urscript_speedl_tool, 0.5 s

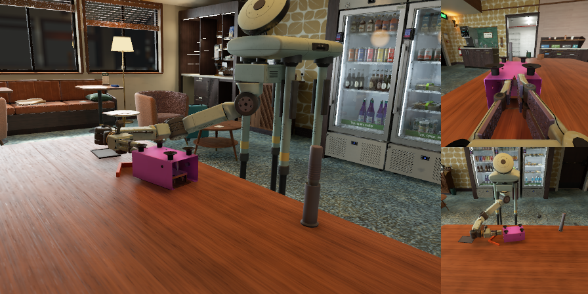R -295 321 1263, 77 4 -64, -64 0 -77, 11. Base. Camera 419, 1 24 97, 100 -2 0

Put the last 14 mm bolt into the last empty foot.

speedl(in_tool([0.002, 0.001, 0.024, 0.00, 0.00, 0.00]), a=5)
rq_move(232)
set_base([0.000, 0.000, 0.000])
